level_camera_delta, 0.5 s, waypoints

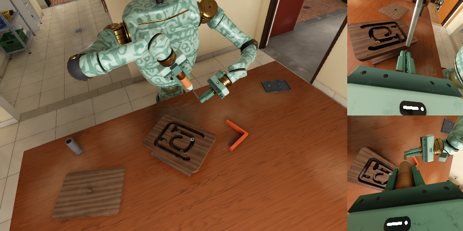R -14 499 632, 39 91 16, 84 -42 33, 34. L 64 655 661, -82 47 -32, -37 0 93, 2. Base. Camera 840, -9 75 65, 99 11 0

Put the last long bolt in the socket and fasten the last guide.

R500499500500500500490 L495489499500500500502
